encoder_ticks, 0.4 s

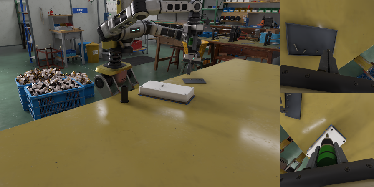R joints 118 10 -111 61 -59 91 -15, 531 -64 282, 1 0 -100, 87 -50 1, 36. L joints 72 47 -81 98 -92 84 -12, 434 183 58, -11 -16 -98, -87 -46 17, 2. Torso joints 352. Base. Camera 976 -1280 490, -51 78 -36, 84 54 0
3389,2166,780,2741,1377,3078,1882,36,2864,2580,1129,3164,997,3008,1912,2,352,0,0,2048

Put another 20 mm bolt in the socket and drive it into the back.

3452,2190,806,2977,1406,3019,2073,27,2799,2577,1226,3059,1237,3001,1581,0,351,0,0,2048
